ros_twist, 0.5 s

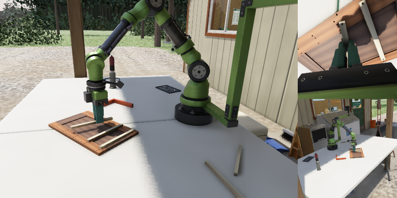R 409 31 42, 0 0 -100, -33 94 0, 10. Camera 393 787 382, -22 -92 -33, -97 22 2

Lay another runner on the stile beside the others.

twist: {linear: {x: 0.018, y: 0.016, z: 0.001}, angular: {x: -0.01, y: 0.00, z: -1.48}}
gripper: {position: 0.000}
